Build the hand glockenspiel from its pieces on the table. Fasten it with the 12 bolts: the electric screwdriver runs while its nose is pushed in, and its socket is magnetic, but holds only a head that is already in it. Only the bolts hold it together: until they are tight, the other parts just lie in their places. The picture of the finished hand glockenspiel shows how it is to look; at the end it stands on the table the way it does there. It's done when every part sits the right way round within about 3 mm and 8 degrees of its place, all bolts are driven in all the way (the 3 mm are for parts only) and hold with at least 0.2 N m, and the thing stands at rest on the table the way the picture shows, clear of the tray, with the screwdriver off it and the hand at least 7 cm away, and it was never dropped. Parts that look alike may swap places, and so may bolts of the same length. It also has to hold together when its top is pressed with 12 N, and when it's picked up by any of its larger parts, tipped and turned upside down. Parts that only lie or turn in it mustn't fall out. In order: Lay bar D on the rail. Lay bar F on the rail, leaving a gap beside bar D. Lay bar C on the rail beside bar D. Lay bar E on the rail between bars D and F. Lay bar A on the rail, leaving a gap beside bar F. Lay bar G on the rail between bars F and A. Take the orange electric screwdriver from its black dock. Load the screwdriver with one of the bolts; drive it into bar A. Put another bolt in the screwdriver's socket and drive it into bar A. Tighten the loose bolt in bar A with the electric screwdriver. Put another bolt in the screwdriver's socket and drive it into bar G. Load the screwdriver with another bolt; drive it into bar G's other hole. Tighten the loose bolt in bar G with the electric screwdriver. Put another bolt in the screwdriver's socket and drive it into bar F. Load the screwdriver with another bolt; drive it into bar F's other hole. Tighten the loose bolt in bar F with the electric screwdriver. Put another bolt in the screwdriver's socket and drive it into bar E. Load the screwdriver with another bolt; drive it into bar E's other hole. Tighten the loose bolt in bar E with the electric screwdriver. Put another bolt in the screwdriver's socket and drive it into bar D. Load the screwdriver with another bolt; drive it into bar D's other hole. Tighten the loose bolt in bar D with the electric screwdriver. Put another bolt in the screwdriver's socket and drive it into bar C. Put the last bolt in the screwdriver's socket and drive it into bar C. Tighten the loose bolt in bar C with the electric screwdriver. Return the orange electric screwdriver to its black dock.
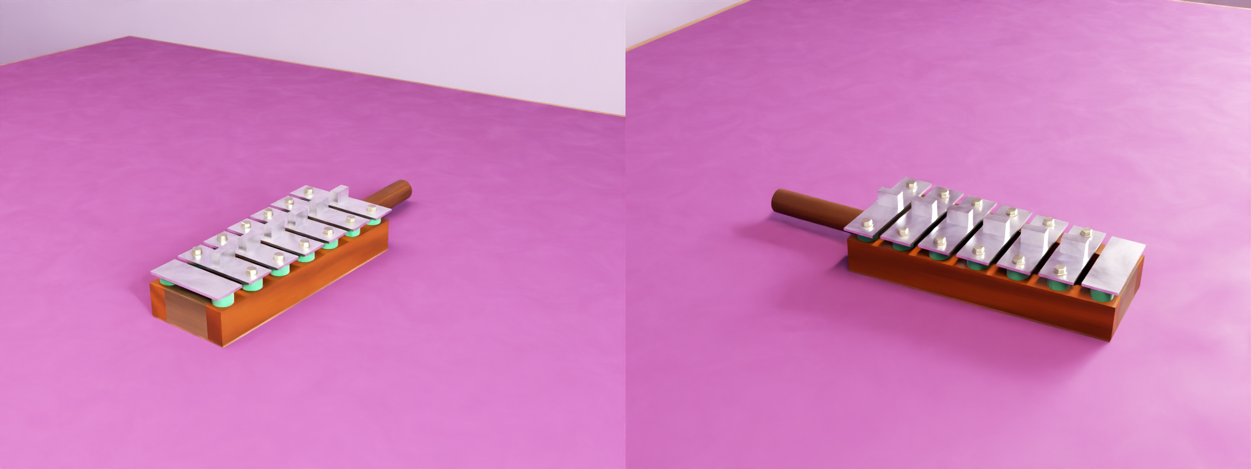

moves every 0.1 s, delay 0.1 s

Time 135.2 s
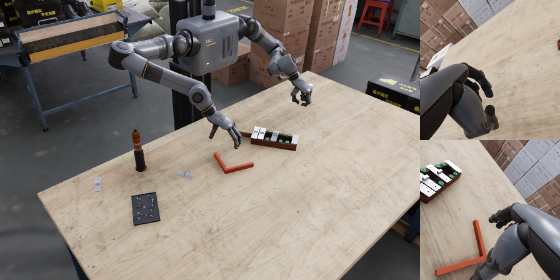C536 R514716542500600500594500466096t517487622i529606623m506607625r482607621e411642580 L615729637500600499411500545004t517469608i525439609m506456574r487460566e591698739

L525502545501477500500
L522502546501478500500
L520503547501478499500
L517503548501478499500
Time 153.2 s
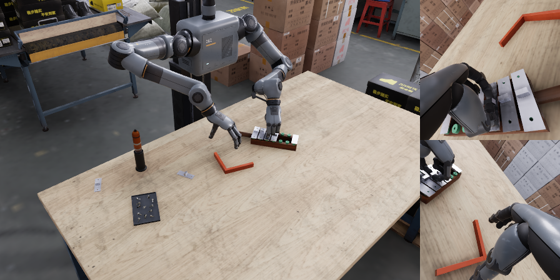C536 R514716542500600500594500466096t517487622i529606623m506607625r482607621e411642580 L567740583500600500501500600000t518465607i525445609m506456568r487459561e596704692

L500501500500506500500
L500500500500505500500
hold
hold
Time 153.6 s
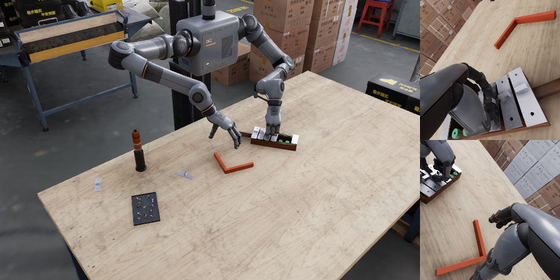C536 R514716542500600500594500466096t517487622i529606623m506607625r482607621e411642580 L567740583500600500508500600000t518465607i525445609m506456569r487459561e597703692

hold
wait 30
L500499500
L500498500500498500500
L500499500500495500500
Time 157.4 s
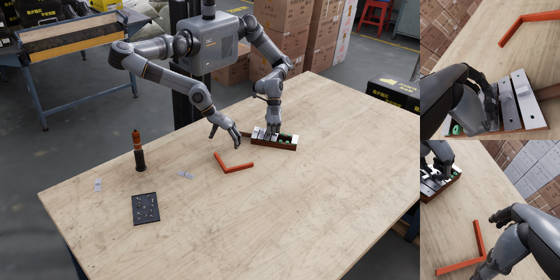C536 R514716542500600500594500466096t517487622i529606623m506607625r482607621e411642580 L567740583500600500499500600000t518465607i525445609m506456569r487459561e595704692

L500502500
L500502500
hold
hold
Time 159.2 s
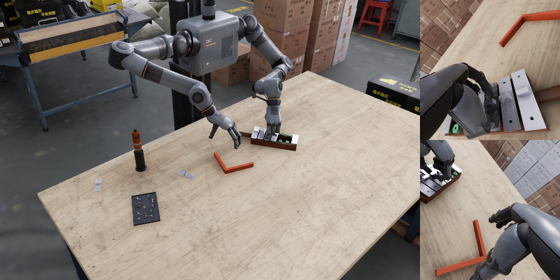C536 R514717542500600500594500466096t517487622i529606623m506607625r482607621e411642580 L568738583500600500499500600003t517469607i525441609m506456569r487459561e596704692

L506482501m500500504r500501504
L510478499m500500504r500501504
L511479499m500500503
L509484500r500500502
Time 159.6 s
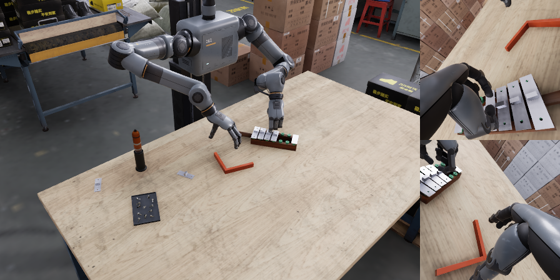C536 R514716542500600500594500466096t517487622i529606623m506607625r482607621e411642580 L571730583500600500499500600005t517469607i525438609m506456573r487460565e599700691

L505490501m500500501
hold
hold
hold
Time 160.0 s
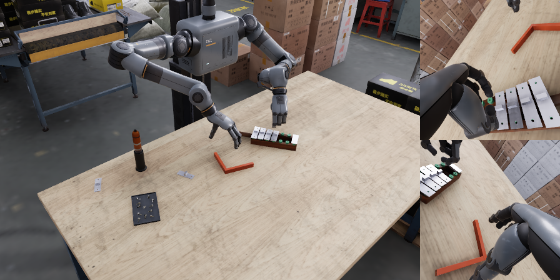C536 R514716542500600500594500466096t517487622i529606623m506607625r482607621e411642580 L573726583500600500498500600005t517469607i525438609m506456575r487460567e600699691

hold
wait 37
R501498496
R501496491
R503493484
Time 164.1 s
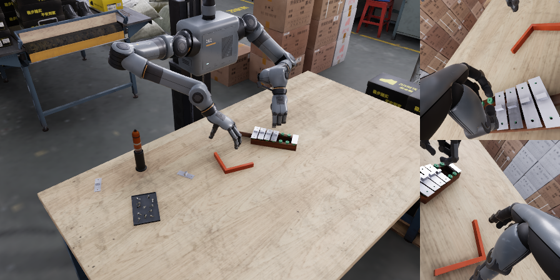C536 R514716541500600500594500466096t517487622i529606623m506607625r482607621e411642580 L573726583500600500499500600005t517469607i525438609m506456575r487460567e600699691

R504490477
R505488473
R504488473
R504490479
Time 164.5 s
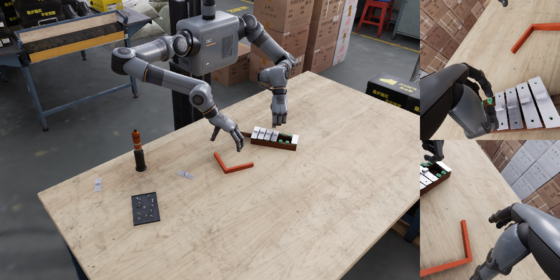C536 R516711530500600500594500466096t517487622i529606623m506607625r482607621e414648576 L573726583500600500498500600005t517469607i525438609m506456575r487460567e600699691

R503492485
R501495492
R500498497
hold
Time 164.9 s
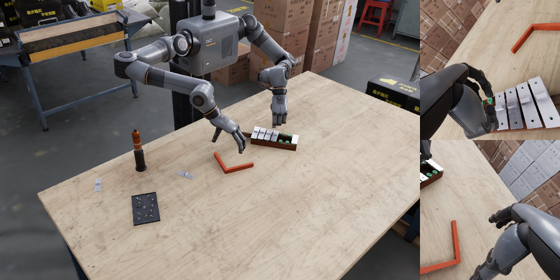C536 R517709525500600500594500466096t517487622i529606623m506607625r482607621e416650575 L573726583500600500498500600005t517469607i525438609m506456575r487460567e600699691

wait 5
R500499500 L500499500
R500494500 L500494500e501493499
R500486500e500486500 L500487500e501485499
R500479500e500479500 L500480500e500478500
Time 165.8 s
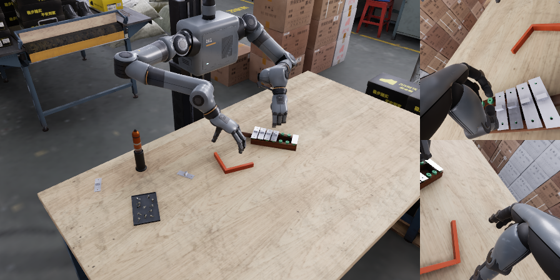C536 R517707525500600500594500466096t517487622i529606623m506607625r482607621e416647575 L573724583500600500499500600005t517469607i525438609m506456575r487460567e600696691

R500475501e500474500 L500475501e500474500
R500472500e500471500 L500471501e500471500
R500470500e500470500 L500470500e499469500
R500471500e500472500 L501472500e497469501
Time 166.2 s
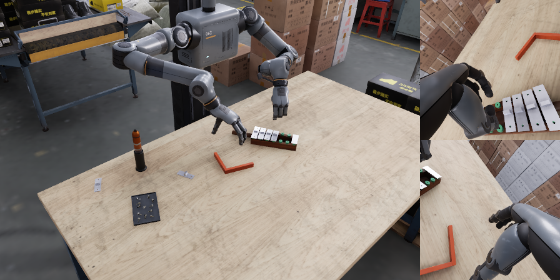C536 R517695525500600500594500466096t517487622i529606623m506607625r482607621e416635575 L572713583500600500499500600005t517469607i525438609m506456575r487460567e601685690

R500476500e500476499 L500476500e495472502
R500481500e500481499 L500481500e494477502
R500489500 L500489500e494484502
Re500496500
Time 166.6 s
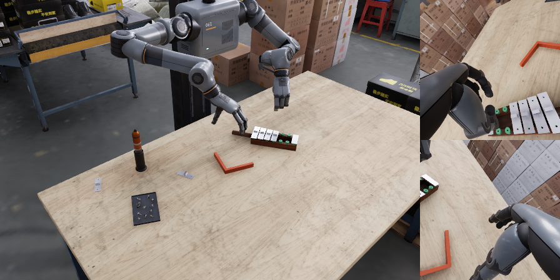C536 R517685525500600500594500466096t517487622i529606623m506607625r482607621e416625575 L573703583500600500499500600005t517469607i525438609m506456575r487460567e600676691

Le498498501
Re499502500
hold
hold
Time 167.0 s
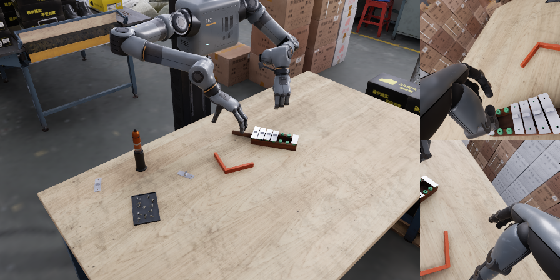C536 R517685525500600500594500466096t517487622i529606623m506607625r482607621e416626575 L573703583500600500499500600005t517469607i525438609m506456575r487460567e600675691

hold
hold
hold
B500500499
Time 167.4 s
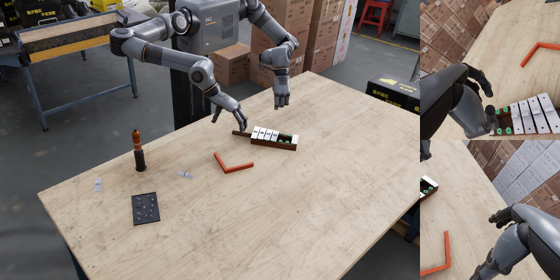C536 R517685525500600500594500466096t517487622i529606623m506607625r482607621e416626575 L573703583500600500499500600005t517469607i525438609m506456575r487460567e600675691

R498499500 L498499499 B500500495
R494499499500501500500 L496499497500501500500 B500500488
R488500498500502500500 L492500494500502500500 B500500480
R483500498500503500500 L489500492500503500500 B500500474
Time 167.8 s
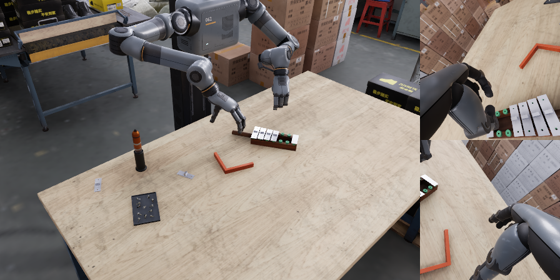C536 R512685525500600500593500463096t517487622i529606623m506607625r482607621e411624578 L570703580500600500502500600005t517469607i525438609m506456575r487460567e599675686

R482500498500503500500 L488500492500503499500 B500500468
R483500499500503500500 L488499493500503499500 B500500462
R484499500500503500500 L489499494500503500500 B500500456
R485499501500503500500 L490500494500502500500 B500500450
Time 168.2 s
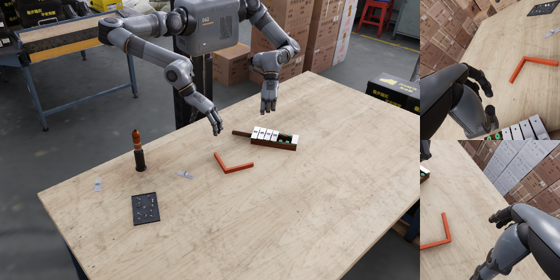C536 R488685523499600500586500449096t517487622i529606623m506607625r482607621e397616592 L553703569501600500517500599005t517469607i525438609m506456575r487460567e597675669

R486500501 L489500495500502500500 B500500445
R486500501500502500500 L489499496500503500500 B500500441
R486500502500503500500 L490500497 B500500436
R488499503 L490500497500502500500 B500500431
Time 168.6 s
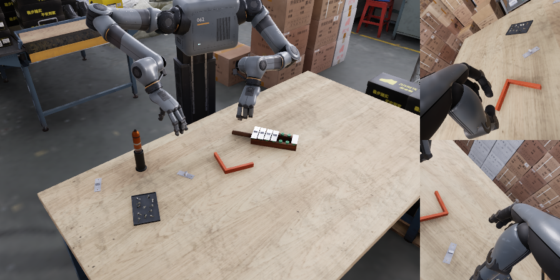C536 R454685527499600500574500433096t517487622i529606623m506607625r482607621e383609613 L528703559501600500537500593005t517469607i525438609m506456575r487460567e590675647

R489499504500502500500 L491499498500502500500 B500500427
R490500504500502500500 L492499499499502500500 B500500425
R491500504500502500500 L493500500499502500500 B500500422
R493500504 L494500500 B500500419
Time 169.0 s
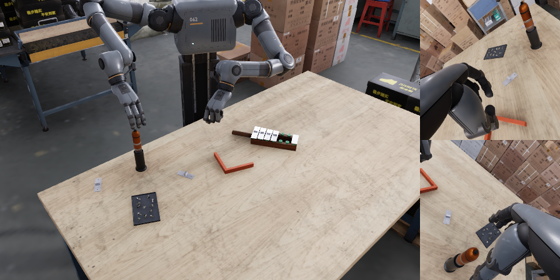C536 R416685541500600500555500416096t517487622i529606623m506607625r482607621e371603641 L495703553501600500559500581005t517469607i525438609m506456575r487460567e577674624

R494500504500501500500 L494500500500501500500 B500500417
R495500504500501500500 L495499501 B500500416
R496499503e500499503 L496499501500501500500 B500500415
R498499502500501500500 B500500415
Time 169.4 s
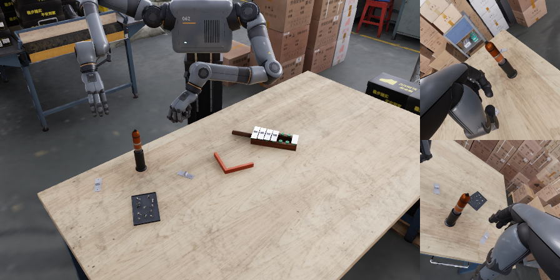C536 R380685566500600500530500405096t517487622i529606623m506607625r482607621e365601674 L460703556501600499578500562005t517469607i525438609m506456575r487460567e557674603

L499500501 B500500416
R501501501 L501500501 B500500417
R502500499 L502500500 B500500418
R503499498500499500500 L503499499 B500500421
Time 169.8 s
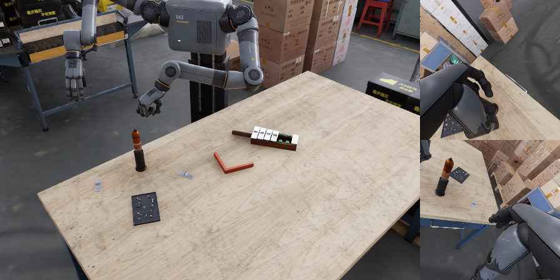C536 R354685597500600500504500400096t517487622i529606623m506607625r482607621e366601705 L428703568500600499592500540005t517469607i525438609m506456575r487460567e535674589

R503499496 L504499498500499500500 B500500424
R503500494500499500500 L505500497 B500500427
R504500493500499500500 L505500496501499500500 B500500430
R504499492500498500500 L506500496501498500500 B500500435
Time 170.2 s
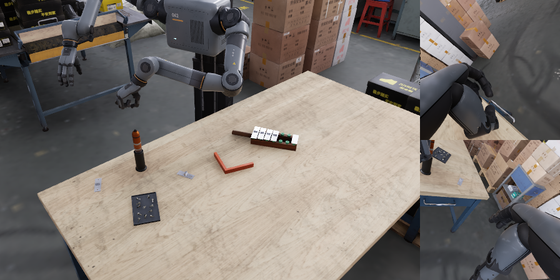C536 R339685628500600500483500401096t517487622i529606623m506607625r482607621e373604732 L405703584500600499598500519005t517469607i525438609m506456575r487460567e514674581

R503499491500498500500 L507500495500498500500 B500500440
R503499489500498500500 L507500493500498501500 B500500445
R504499488500498500500 L507500492500498501500 B500500449
R504500487500498500500 L507499492500498500500 B500500455
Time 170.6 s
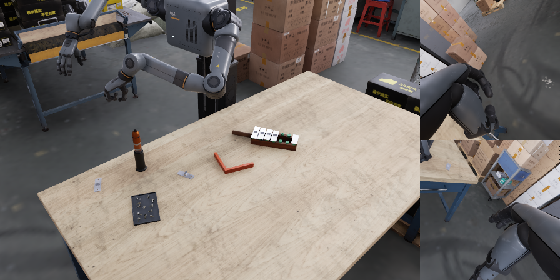C536 R332685652500600500468500405096t517487622i529606623m506607625r482607621e381608751 L391703598500600500600500504005t517469607i525438609m506456575r487460567e499675577

R503500487500498500500 L508500492500498500500 B500500462
R502500485500497500500 L508500491500497500500 B500500468
R503500484500497501500 L508500489500497500500 B500500474
R503499484500497501500e492520496 L508500489500497500500 B500500481
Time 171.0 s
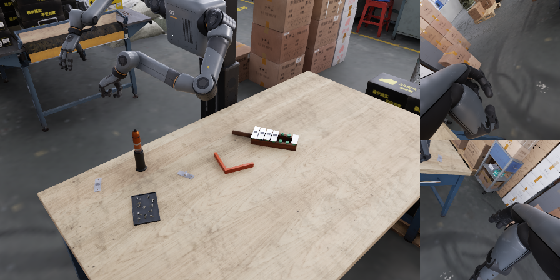C536 R330685664500600500461500408096t517487622i529606623m506607625r482607621e385615760 L385702606500600500600500497005t517469607i525438609m506456575r487460567e492675575

R503499483500497500500 L508500489500497500500 B500500488
R502500483500497500500 L508500488500497500500 B500500494
R502500484500497500500 L508500489500497500500 B504500498
R502500487500498500500 L507500492 B511500500
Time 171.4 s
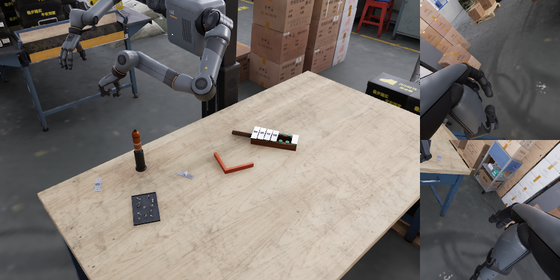C536 R330685662500600500463500407096t517487622i529606623m506607625r482607621e382623760 L386702604499600500600501498005t517469607i525438609m506456575r487460567e493675574

R500501490 L504501493500499499500 B521500501
R498502493500499500500 L500502495500499499500 B530500501
R497502497 B539500500
L498501499 B547500500
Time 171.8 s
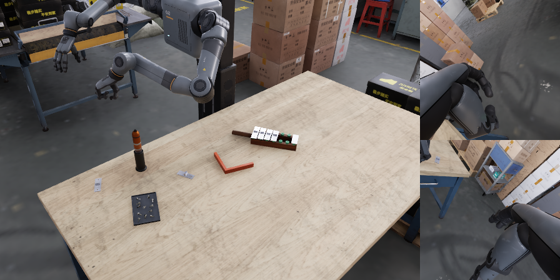C536 R323685652500600500464500407096t517487622i529606623m506607625r482607621e372625751 L380702595500600500600500500005t517469607i525438609m506456575r487460567e485675566

B554500500
B560500500
B564500500
B566500500
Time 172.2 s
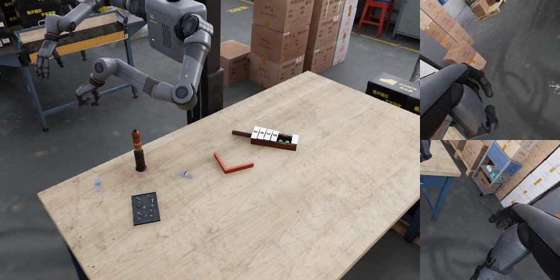C536 R304685636500600500465500407096t517487622i529606623m506607625r482607621e352625734 L361702580500600500600500500005t517469607i525438609m506456575r487460567e465675549

B567500500
B567500500
B565500500
B562500500
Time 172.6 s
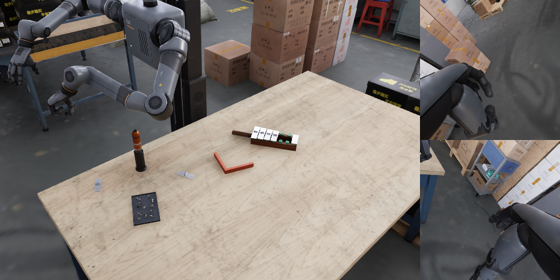C536 R281685618500600500465500406096t517487622i529606623m506607625r482607621e329625716 L337703561500600500600500500005t517469607i525438609m506456575r487460567e443675531

B557500500
B551500500
B544500500
B536500500
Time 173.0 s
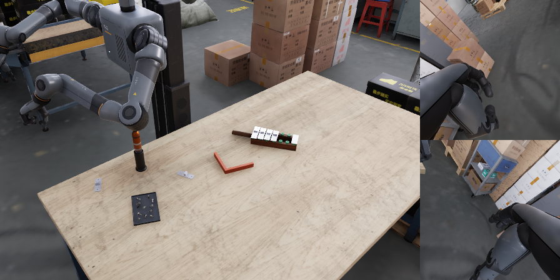C536 R262686602500600500465500406096t517487622i529606623m506607625r482607621e311625701 L318703545500600500600500500005t517469607i525438609m506456575r487460567e425675516

B527500500
B517500500
hold
R503498500 L503498501 B501500504
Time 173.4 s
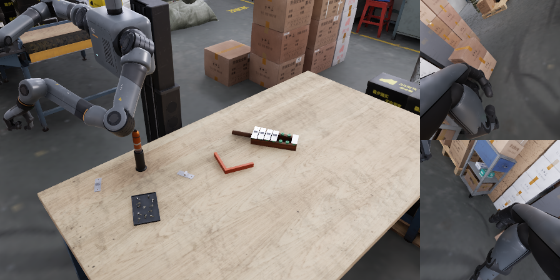C536 R253686595500600500465500406096t517487622i529606623m506607625r482607621e305625696 L310703539500600500600500500005t517469607i525438609m506456575r487460567e418675511

R504498496500499500500 L505498498500499501500 B500500512
R503499487500498500500 L508500492500497500500 B500500522
R503501478500496500500 L510502485500496500500 B499500532
R505501475501496500500 L512501483500496500500 B500500541
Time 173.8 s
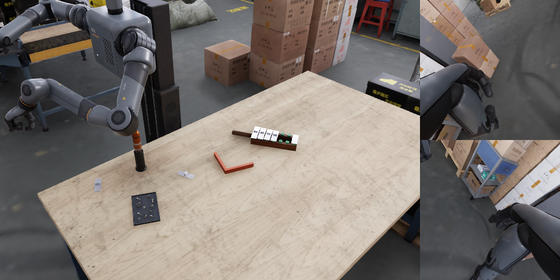C536 R256685585500600500471500404096t517487622i529606623m506607625r482607621e299629687 L316702533500600499600500507005t517469607i525438609m506456575r487460567e428675511

R507499477500496500500 L514499486500496500500 B500500549
R508498480500496500500 L514500489500496500500 B500500555
R508500483500497501500 L512500491500497500500 B500500561
R507500485500497501500 L511499492500497500500 B500500567
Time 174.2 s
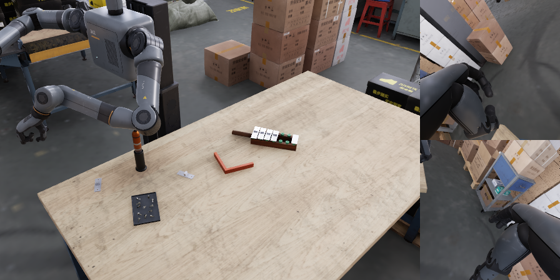C536 R267685553500600501492501400096t517487622i529606623m506607625r482607621e287635660 L337703514500600499596500528005t517469607i525438609m506456575r487460567e452675515

R507500486500497500500 L511500493500497500500 B500500572
R508499488500497500500 L511500494500497500500 B500500576
R507499491 L509500496 B500500579
R506500493499499500500 L507500498500499500500 B500500581
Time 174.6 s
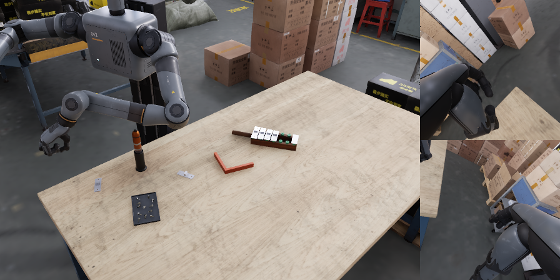C536 R290685517500600501518501402096t517487622i529606623m506607625r482607621e282638625 L368703498500600500585500552005t517469607i525438609m506456575r487460567e479674529

R505499496499499500500 L506500499500499500500 B500500581
R503499498500499500500 B500500581
B500500579
R499500502 L499499501 B500500577
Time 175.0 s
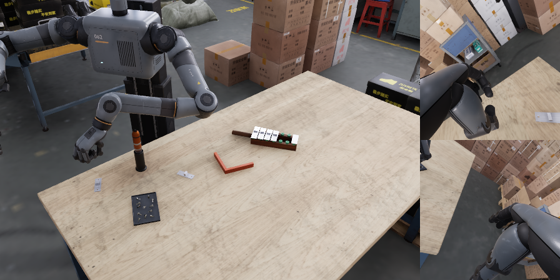C536 R321685489500600500543500410096t517487622i529606623m506607625r482607621e285639592 L401703491500600500569500572005t517469607i525438609m506456575r487460567e501674548

R496500504500501500500 L496499501 B500500573
R493500504 L493500501500501500500 B500500568
R491500505500502500500 L491500500500502500500 B500500562
R488500506500503500500 L489500499500503500500 B500500556
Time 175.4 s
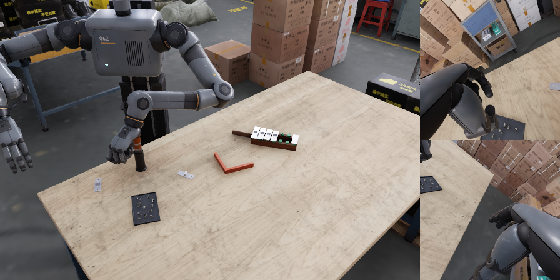C536 R350685473500600500561501420096t517487622i529606623m506607625r482607621e293638568 L428703491500600500553500585005t517469607i525438609m506456575r487460567e512675567

R485500506500503500500 L487500499500503500500 B500500548
R483500506500503500500 L486499498500503500500 B500500540
R481500507500503500500 L485499498500503499500 B500500532
R480499507500503500500 L483500497500504500500 B500500523
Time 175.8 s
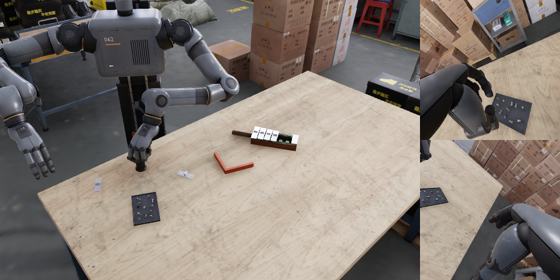C536 R365685468499600500568501426096t517487622i529606623m506607625r482607621e297634558 L441703493500600500544500590005t517469607i525438609m506456575r487460567e515675576

R479500507500504500500 L482500497500504500500 B500500513
R479500507500504500500 L481499497500504500500
R480500507500504500500 L483499497500504500500e493498489
R484500506500503499500 L487500498
